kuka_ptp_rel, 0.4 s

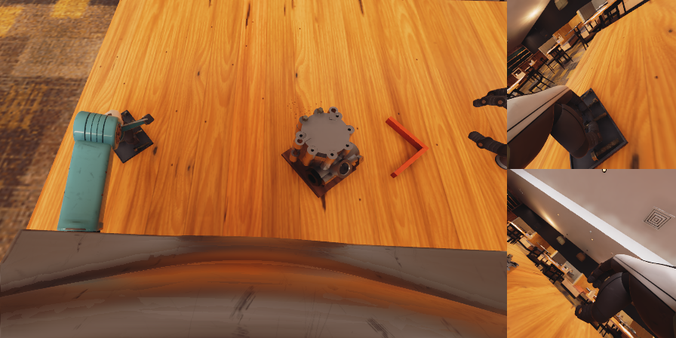R joints -34 35 38 121 121 -30 -73, 394 -396 231, 72 27 -64, 60 23 77, 48, tips 15 16 124, 21 78 125, 4 79 125. L joints 6 12 3 103 -9 -71 46, 463 358 5, 7 -7 -100, -73 -68 0, 0, tips 18 -37 106, 19 -54 108, 7 -44 66. Torso joints 323. Base. Head 3 66. Camera 122 3 594, 40 2 -92, 4 -100 0

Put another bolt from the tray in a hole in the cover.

R: GRIP(48.2)
L: PTP_REL {A1 1.85, A2 1.62, A3 -3.87, A4 7.30, A5 1.29, A6 -8.62, A7 -6.51}
